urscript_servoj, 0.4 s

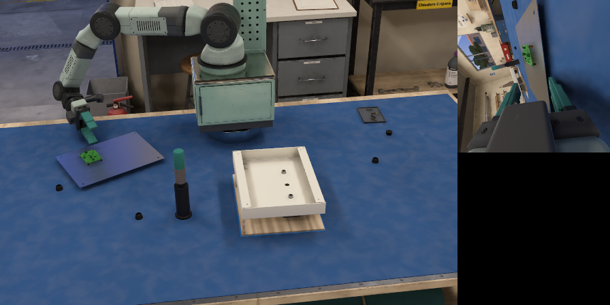R joints 104 83 -3 67 46 93 -70, 33 -477 47, 84 42 -34, -30 -16 -94, 60. Camera 1823 -196 1024, -85 8 -52, 11 99 -3
servoj([1.8211, 1.4545, -0.0479, 1.1634, 0.7986, 1.6182, -1.2190])
rq_move(92)

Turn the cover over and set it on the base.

servoj([1.7952, 1.4351, -0.0332, 1.2414, 0.8102, 1.5611, -1.2450])
